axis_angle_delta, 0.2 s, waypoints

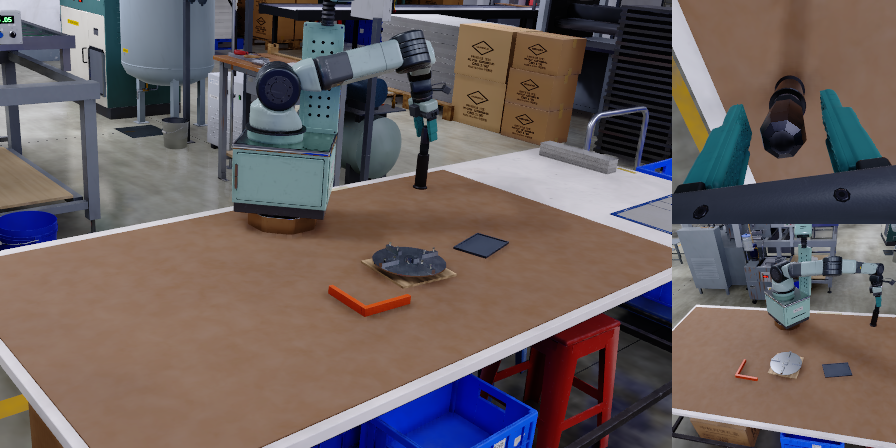R -451 400 181, -16 22 -96, 81 59 0, 56. Camera 1976 261 739, -94 -5 -35, -8 99 7

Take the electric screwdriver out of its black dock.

position: 0.0 0.0 -1.9; rotation: -0.25 -0.06 0.97 0.9; gripper: 5.0
